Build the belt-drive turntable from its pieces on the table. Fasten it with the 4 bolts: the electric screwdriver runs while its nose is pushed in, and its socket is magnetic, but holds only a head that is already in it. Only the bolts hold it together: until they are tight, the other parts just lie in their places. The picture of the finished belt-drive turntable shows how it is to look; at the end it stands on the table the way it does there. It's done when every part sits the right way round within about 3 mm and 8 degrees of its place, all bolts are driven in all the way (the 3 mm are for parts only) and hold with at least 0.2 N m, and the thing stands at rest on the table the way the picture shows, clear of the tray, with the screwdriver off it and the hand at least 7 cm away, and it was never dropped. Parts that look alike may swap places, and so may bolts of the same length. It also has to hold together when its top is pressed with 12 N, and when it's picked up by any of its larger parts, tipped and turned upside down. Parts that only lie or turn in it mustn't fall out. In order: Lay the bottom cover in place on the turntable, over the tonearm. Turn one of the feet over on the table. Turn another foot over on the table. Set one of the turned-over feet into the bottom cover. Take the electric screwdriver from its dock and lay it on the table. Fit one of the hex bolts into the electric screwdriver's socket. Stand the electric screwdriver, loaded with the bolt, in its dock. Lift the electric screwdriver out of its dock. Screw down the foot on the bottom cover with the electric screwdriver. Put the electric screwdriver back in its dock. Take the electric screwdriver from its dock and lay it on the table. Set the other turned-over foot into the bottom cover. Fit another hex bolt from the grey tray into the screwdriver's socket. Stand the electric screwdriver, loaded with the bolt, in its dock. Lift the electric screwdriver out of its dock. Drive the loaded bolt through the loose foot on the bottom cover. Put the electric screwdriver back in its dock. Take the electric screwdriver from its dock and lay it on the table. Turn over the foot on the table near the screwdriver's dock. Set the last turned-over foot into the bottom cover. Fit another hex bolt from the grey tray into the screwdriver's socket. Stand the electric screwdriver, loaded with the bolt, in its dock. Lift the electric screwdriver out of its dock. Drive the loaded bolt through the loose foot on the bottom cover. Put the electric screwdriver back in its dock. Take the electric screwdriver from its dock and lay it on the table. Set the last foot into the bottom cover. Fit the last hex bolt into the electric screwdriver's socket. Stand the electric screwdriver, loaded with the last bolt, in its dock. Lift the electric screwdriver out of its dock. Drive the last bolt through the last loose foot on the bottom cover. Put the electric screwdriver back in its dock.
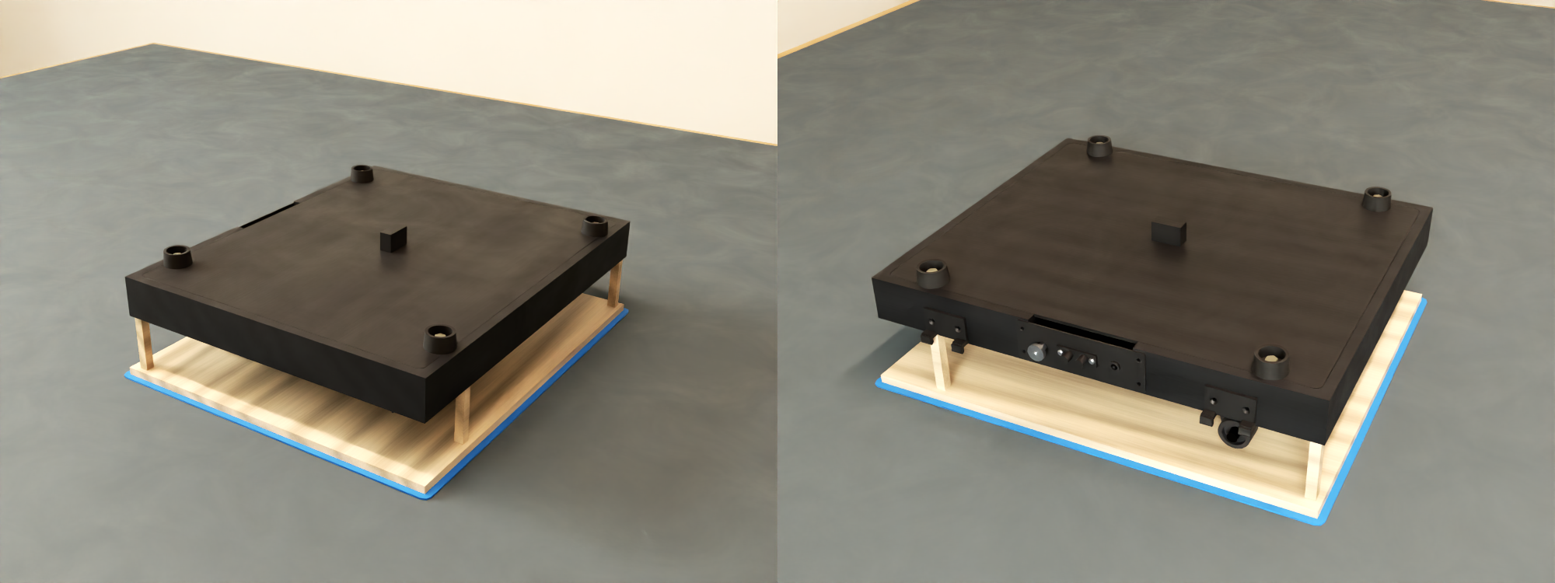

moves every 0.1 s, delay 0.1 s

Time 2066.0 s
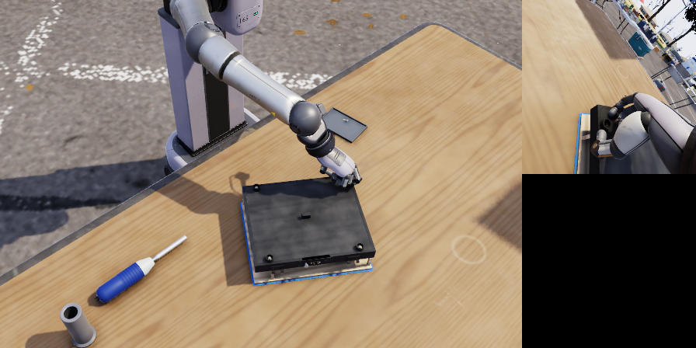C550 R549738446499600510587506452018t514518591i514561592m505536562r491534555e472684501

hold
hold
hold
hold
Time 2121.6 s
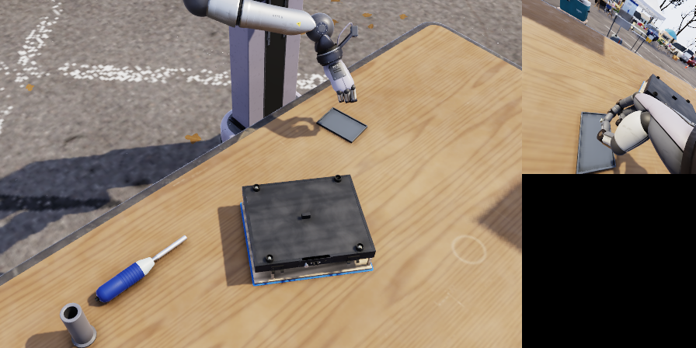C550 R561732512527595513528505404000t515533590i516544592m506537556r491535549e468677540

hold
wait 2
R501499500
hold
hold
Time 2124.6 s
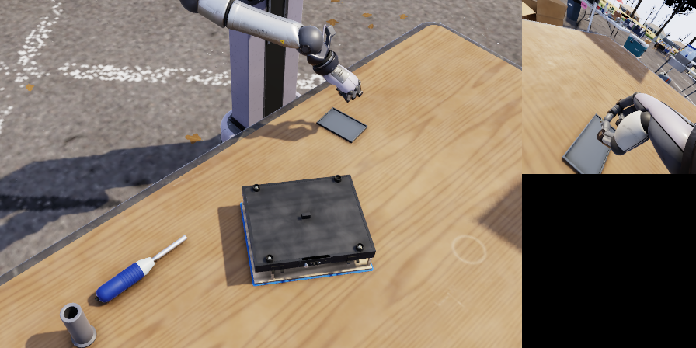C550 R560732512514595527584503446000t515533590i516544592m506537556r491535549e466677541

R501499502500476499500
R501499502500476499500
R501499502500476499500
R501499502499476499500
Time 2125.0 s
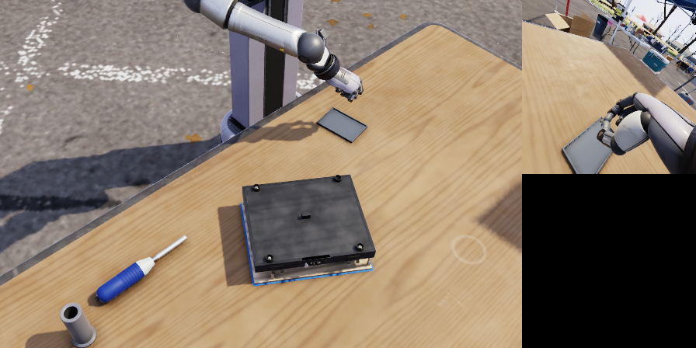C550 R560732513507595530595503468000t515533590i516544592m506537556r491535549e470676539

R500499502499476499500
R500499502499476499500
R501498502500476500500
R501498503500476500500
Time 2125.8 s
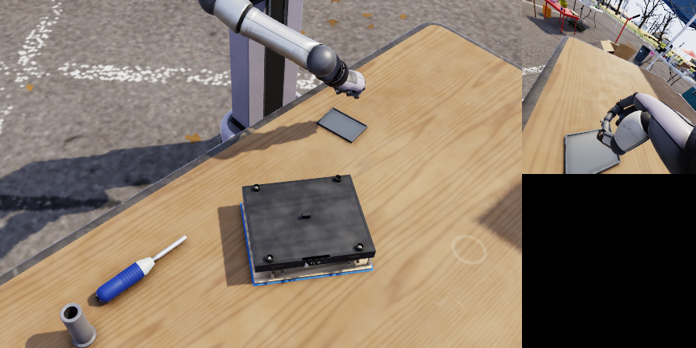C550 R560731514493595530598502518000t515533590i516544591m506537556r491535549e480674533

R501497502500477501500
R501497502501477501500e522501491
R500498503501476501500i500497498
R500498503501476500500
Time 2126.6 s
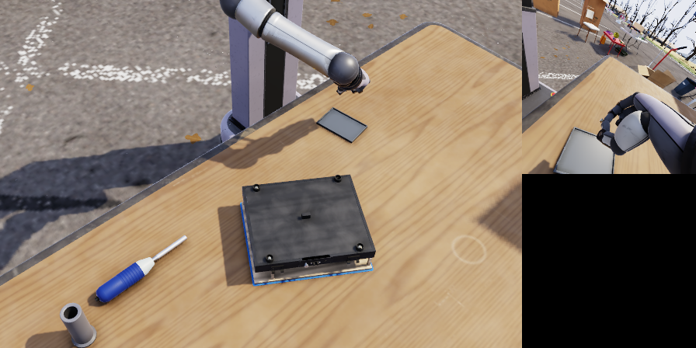C550 R559730514479595524578502563000t515533590i516543591m506537556r491535549e494673528

R500496503501477501500
R500496503501477501500
R501496503501477501500
R501497503500476500500t500503499
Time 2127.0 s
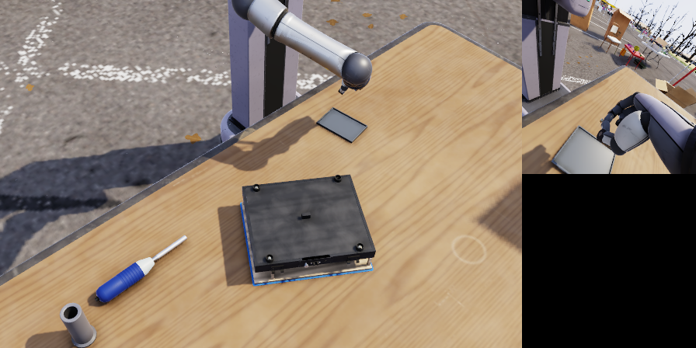C550 R559729515473594518560502580000t515533590i516543591m506537556r491535549e501672527

R500497503500476500500
R499497503500477500500
R499497503500479501500
R500497503500482501500
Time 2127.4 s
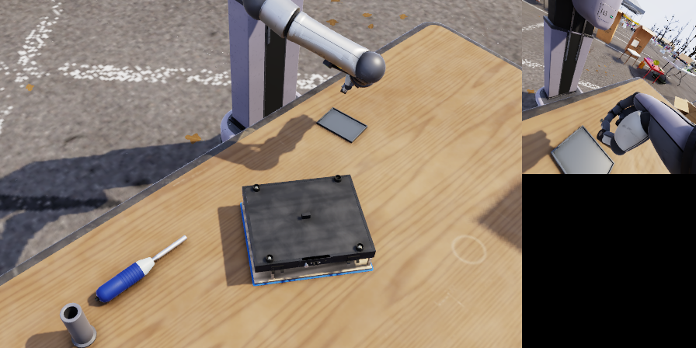C550 R559728515469594512539502592000t515533591i516543591m506537556r491535549e506672527

R500497503500486501500
R501498502500490500500
R500498502
hold
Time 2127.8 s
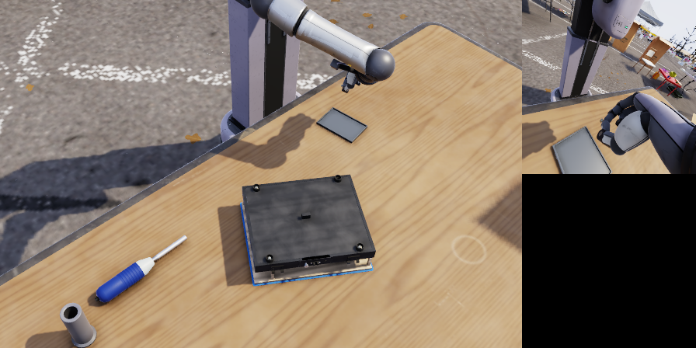C550 R559728516467594507525502597000t515533591i516543591m506537556r491535549e509671527

hold
hold
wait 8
Rt500503498
hold
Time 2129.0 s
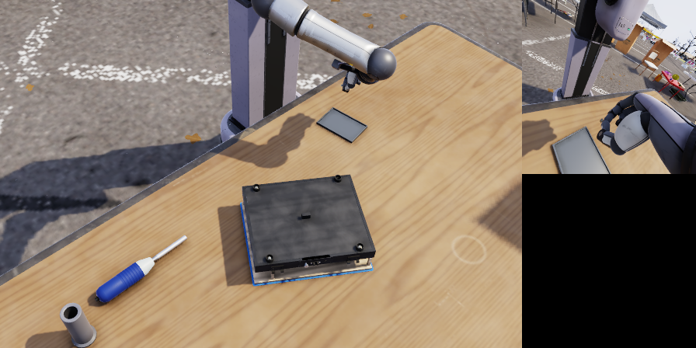C550 R559727516467594507523501597000t515533591i516543591m506537556r491535549e509671527

hold
hold
hold
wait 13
Ri501497499
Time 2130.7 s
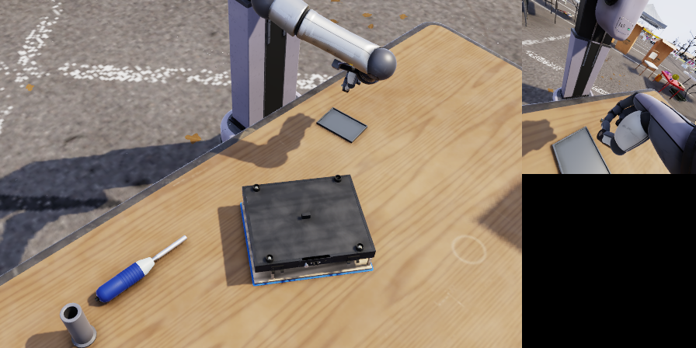C550 R559727516467594507523501597000t515533590i516543591m506537556r491535549e509671527

hold
hold
hold
hold
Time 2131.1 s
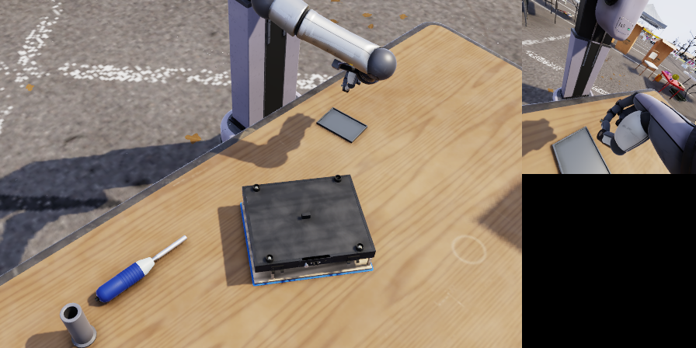C550 R559727516467594507523501597000t515533590i517543592m506537556r491535549e509671527

hold
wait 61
B501495500
B502488500
B504478500
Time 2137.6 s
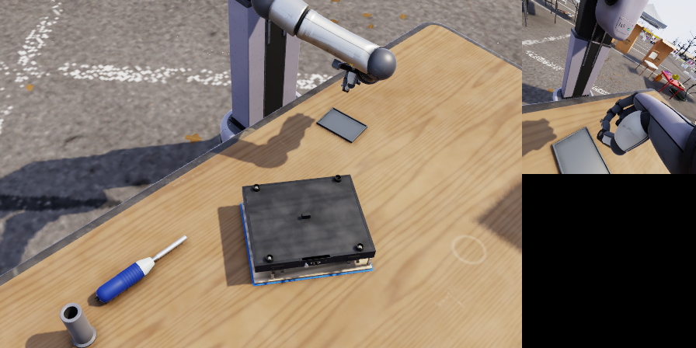C550 R558727515467594506523502597000t515533590i517543592m506537556r491535549e508671525

B506470500
B508462500
B509455500
B510448500
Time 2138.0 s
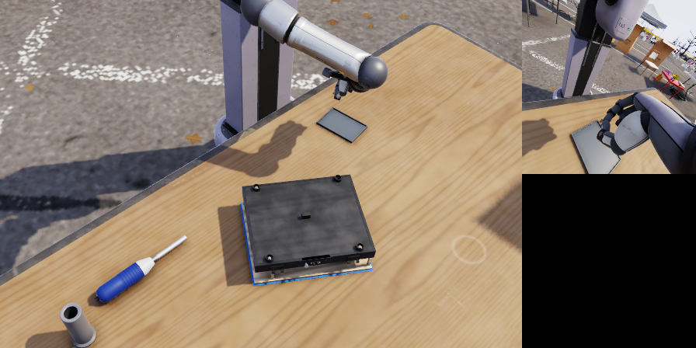C550 R550727504467594506523502597000t515533590i517543592m506537556r491535549e499671513

B511442500
B512437500
B512433501
B513429501
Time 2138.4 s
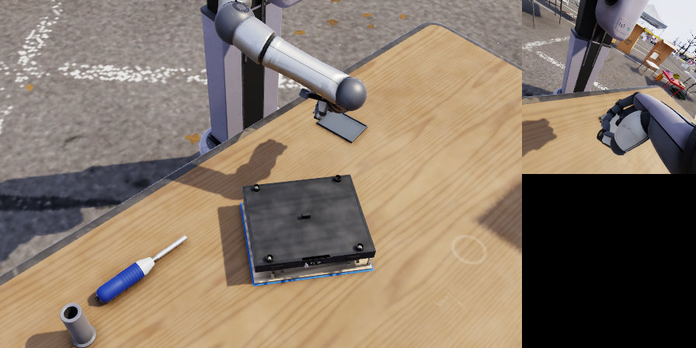C550 R535727485467594506523501597000t515533590i517543592m506537556r491535549e483671493

B514427500
B514426500
B514427500
B514427500
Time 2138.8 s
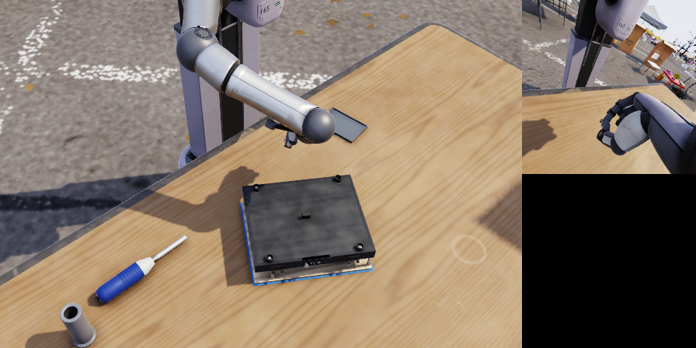C550 R516728461467594507523501597000t515533590i517543592m506537556r491535549e464671469

B514429500
B513432501
B512437501
R501499502 B511442500
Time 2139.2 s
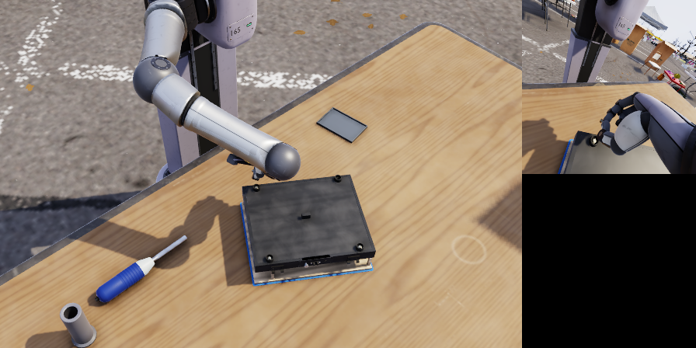C550 R498728438467594507523501597000t515533590i517543592m506537556r491535549e447671447

B510448500
B509455500
B507462500
B506470500
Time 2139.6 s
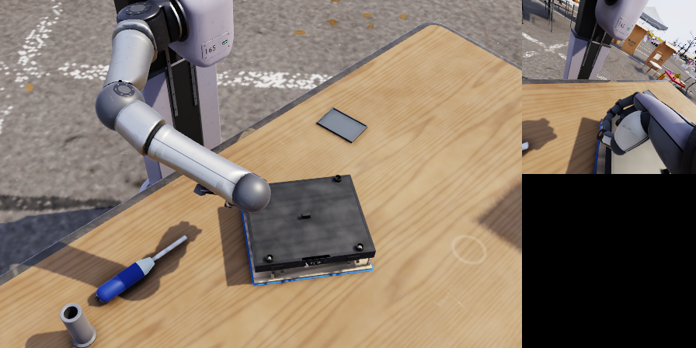C550 R485728421467594507523501597000t515533590i517543592m506537556r491535549e435671431

B504478500
B503487500
hold
hold
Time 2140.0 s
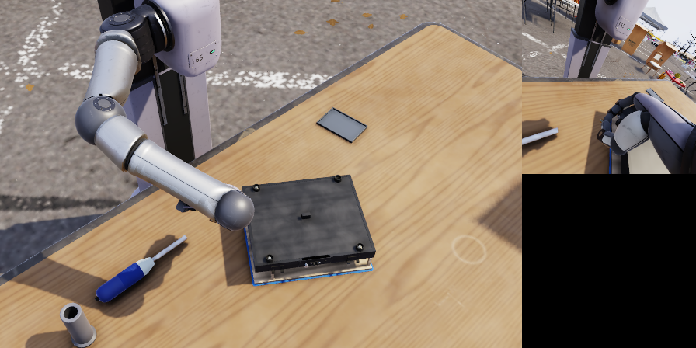C550 R480728415467594507523501597000t515533590i517543592m506537556r491535549e431671426

hold
hold
hold
hold
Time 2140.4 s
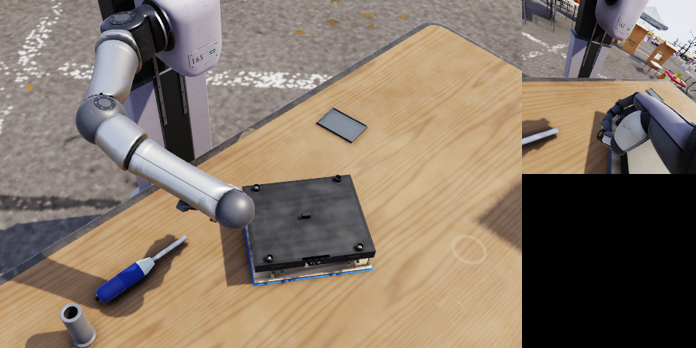C550 R480728415467594506523501597000t515533590i517543592m506537556r491535549e431671426

hold
hold
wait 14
R499500502500498500500t501503499
R497502503500495500500
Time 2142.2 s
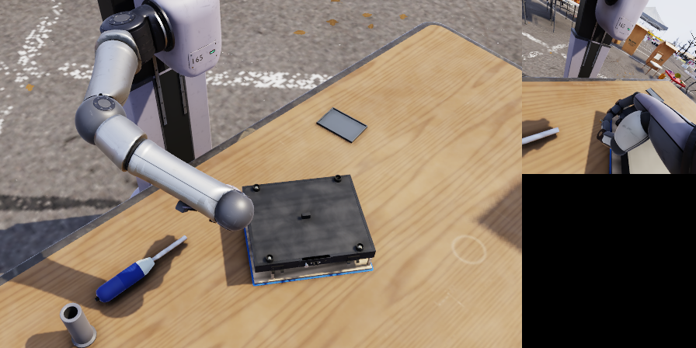C550 R480728415467594506523501597000t515533590i517543592m506537556r491535549e431671426

R494504504500491501500
R491506505500487501500
R488508506500483501500
R487510507500480501500
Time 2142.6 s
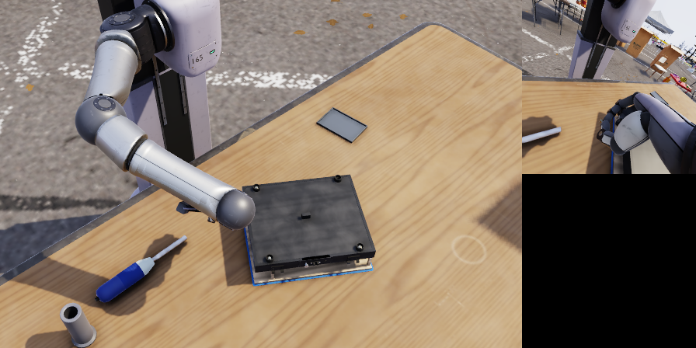C550 R478729416466594503514501599000t516533591i517543592m506537556r491535549e431671426

R486511508500478501500
R485512508500477502500
R485512508500477502500
R485512508500477502500
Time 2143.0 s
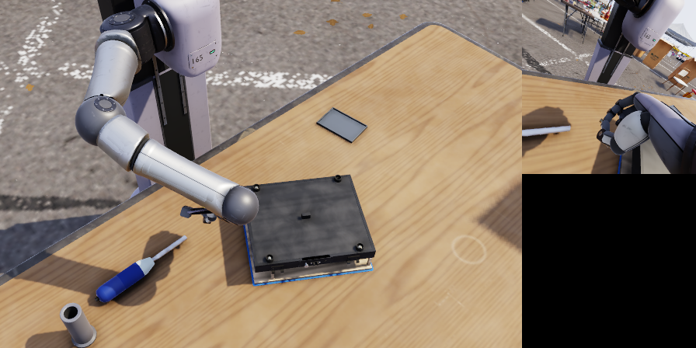C550 R474733418465594496491501600000t516533591i517543592m506537556r491535549e431672426

R486512508500477501500e499495500
R487512507500477501500
R490514506500477501500t500503498e505492501
R493517506500477500500
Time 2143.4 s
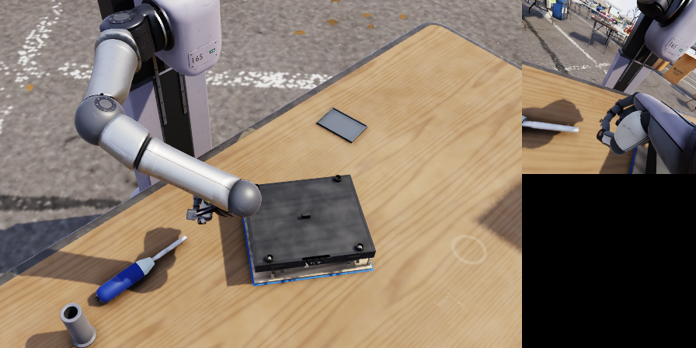C550 R470736419466593487468501595000t516533591i517543592m506537556r491535549e431670426

R496518504500477500500
R497518503500478500500
R499517502500480500500
R499515502500482500500
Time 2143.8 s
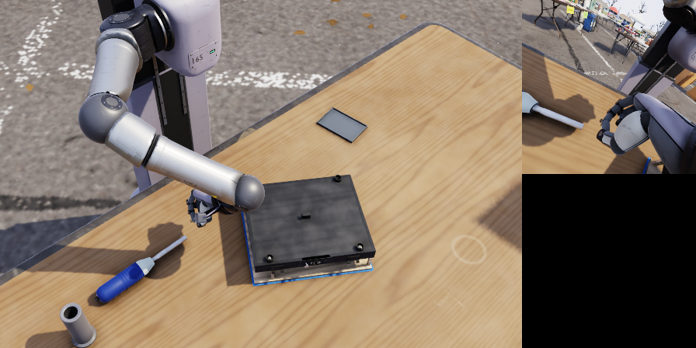C550 R468742420470593480446501584000t515533591i517543592m506537556r491535549e434670426

R500512501500486500500
R500508501499490500500
R500505501499494500500
hold
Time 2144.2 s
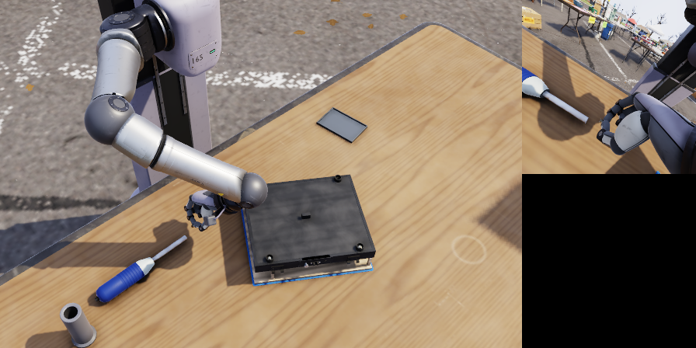C550 R468746420473593475434501575000t515533590i517543592m506537556r491535549e436671426

hold
hold
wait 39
R499502500
R498505499
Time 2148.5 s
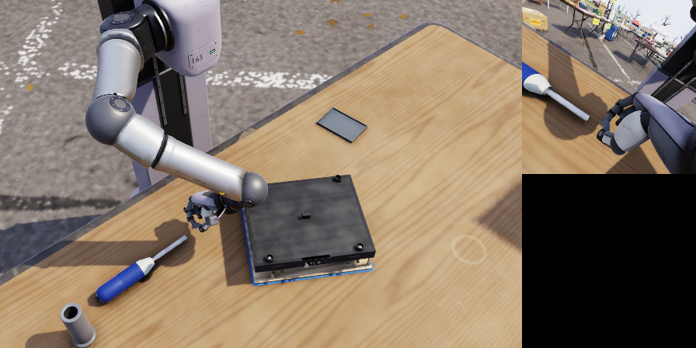C550 R468746420473593474433501574000t515533590i517543592m506537556r491535549e436671426

R496509498
R495512498
R494512497i500497498
R494510497
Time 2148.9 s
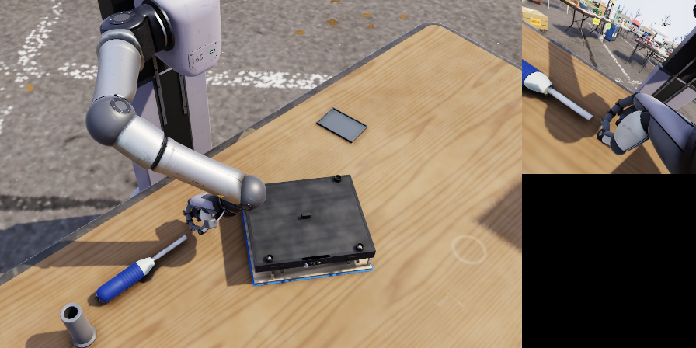C550 R467749419473593474433501574000t515533590i517543592m506537556r491535549e436672426

hold
hold
hold
hold
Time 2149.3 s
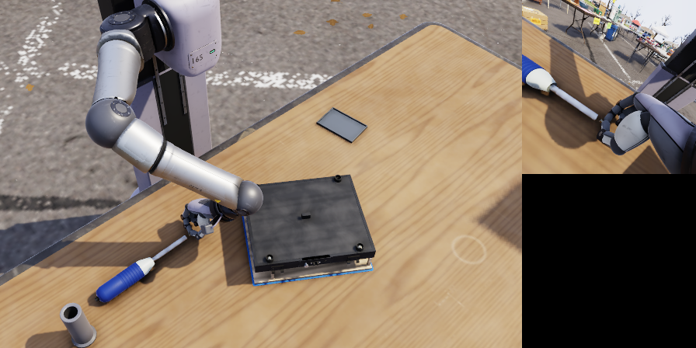C550 R466751419473593475433501574000t515533590i516543592m506537556r491535549e435673426

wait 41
Rt499503498
hold
hold
hold
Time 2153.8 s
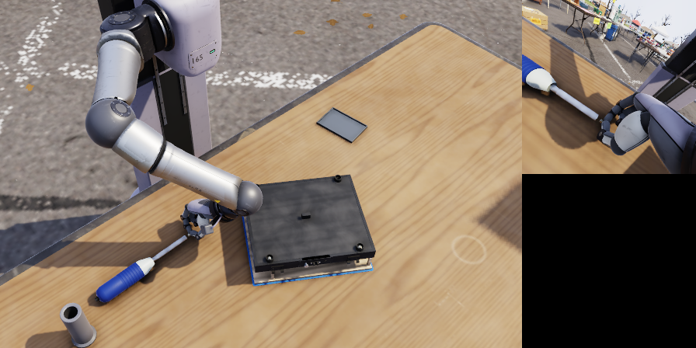C550 R466751419473593475433501574000t515533590i516543592m506537556r491535549e435673426

hold
hold
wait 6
Rt501503499
hold
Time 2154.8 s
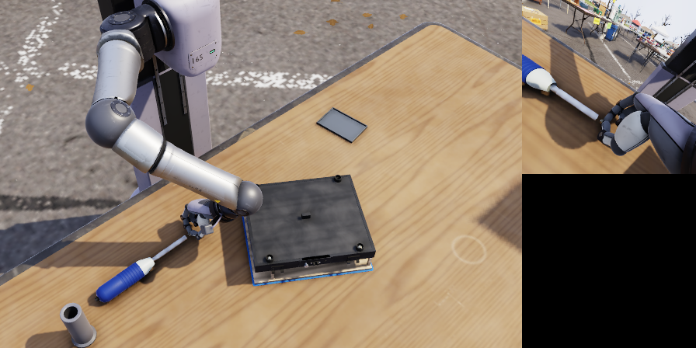C550 R466751419473593475433501574000t514533590i516543592m506537556r491535549e435673426

hold
hold
hold
hold
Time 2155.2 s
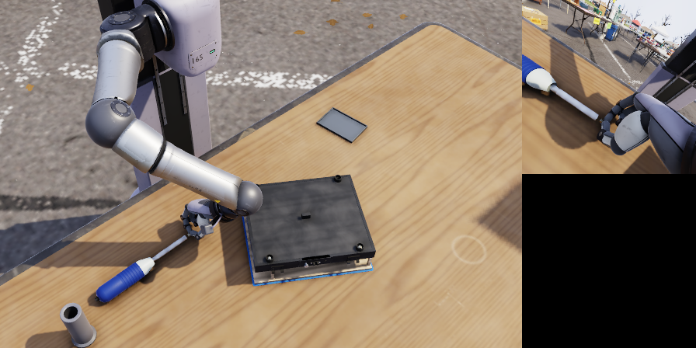C550 R466751419473593475433501574000t515533591i516543592m506537556r491535549e435673426

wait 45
Rt500503498
hold
hold
hold
hold
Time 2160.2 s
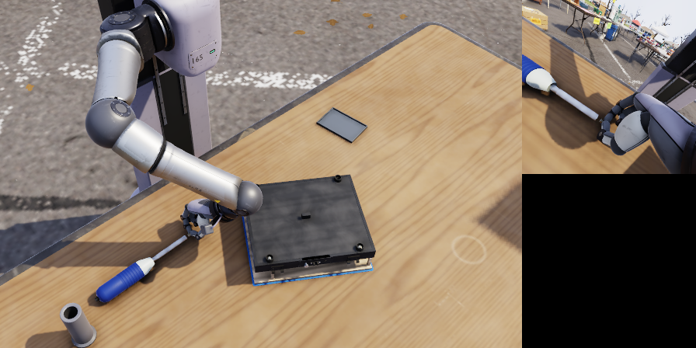C550 R466751419473593475433501574000t515533590i516543592m506537556r491535549e435673426

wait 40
R502499503
R505498507
R507498514500499498500
R507499521501498495500
R506501524501498494500
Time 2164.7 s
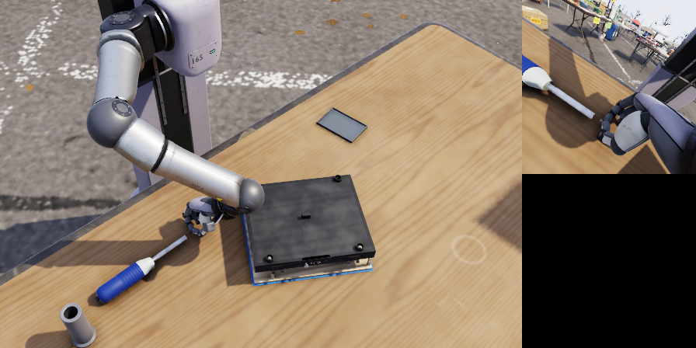C550 R467751421475593474432502574000t515533590i516543592m506537556r491535549e436672426

R503504523501499494500
R502507517501499495500
R501509511
R501508506
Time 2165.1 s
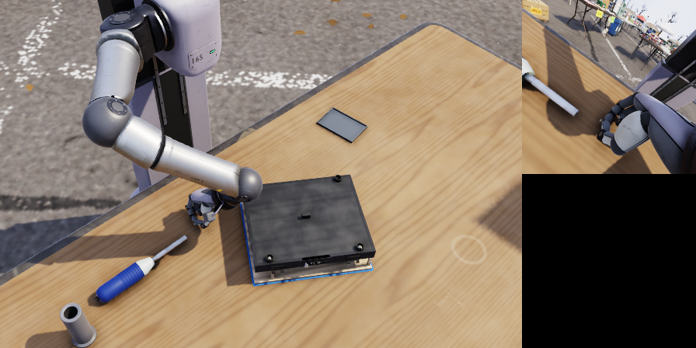C550 R468753427481595475432505573000t515533590i516543592m506537556r491535549e434672426

hold
hold
R500501501
hold
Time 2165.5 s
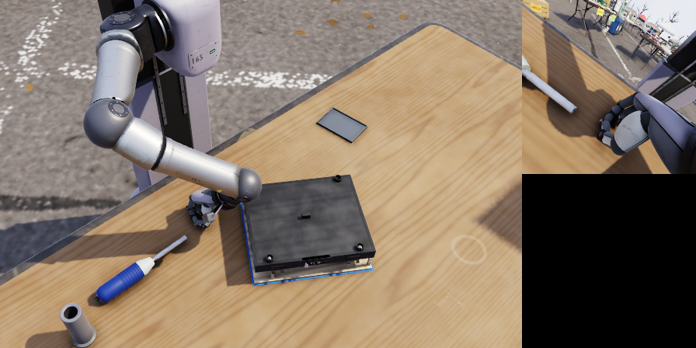C550 R468755428481595475431505573000t515533590i516543592m506537556r491535549e434673426

hold
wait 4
Rt500503499i500498499
Rt500501499i500499499
Rt500499500i500501500
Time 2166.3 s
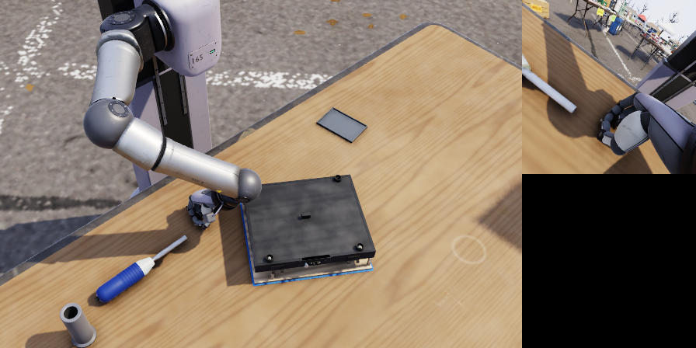C550 R468755428481595475431505573000t515533590i516543592m506537556r491535549e434673426

Rt500498500i500502500
Rt500496500i500503500
Rt500495500i499507500m500500503r500499502
Rt500497500m500500504r500499504
